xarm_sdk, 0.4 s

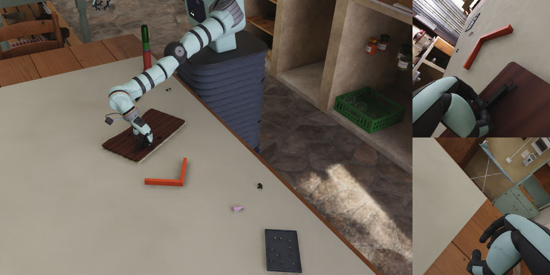R 472 -287 279, -1 0 -100, 100 0 -1, 7, tips 15 25 91, 15 54 92, 5 36 62. L 580 467 16, -5 -3 -100, 55 -84 -1, 0, tips 15 -30 91, 16 -44 91, 5 -36 57. Base. Camera 993 1711 1003, -39 -71 -59, -88 48 0
right.set_servo_cartesian([471.9, -286.6, 278.9, -179.7, 0.2, 90.2])
right.set_gripper_position(79)
right.move_thumb(15.0, 25.0, 90.8)
right.move_index(14.9, 53.9, 91.8)
right.move_middle(5.4, 36.2, 62.4)
left.set_servo_cartesian([579.7, 466.9, 16.0, -179.7, 3.1, 33.4])
left.set_gripper_position(0)
left.move_thumb(14.8, -29.5, 90.5)
left.move_index(15.8, -44.3, 91.3)
left.move_middle(5.3, -36.4, 56.9)
base.move(0.0, 0.0, 0.0)

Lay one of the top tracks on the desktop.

right.set_servo_cartesian([472.0, -286.8, 278.8, -179.7, 0.2, 90.2])
right.set_gripper_position(77)
right.move_thumb(15.0, 25.1, 90.8)
right.move_index(14.8, 53.4, 91.7)
right.move_middle(5.4, 36.4, 61.8)
left.set_servo_cartesian([579.7, 467.0, 16.0, -179.7, 3.1, 33.4])
left.set_gripper_position(5)
left.move_thumb(14.6, -32.2, 89.4)
left.move_index(16.5, -41.2, 89.5)
left.move_middle(5.2, -36.4, 57.4)
base.move(0.0, -0.1, 0.0)
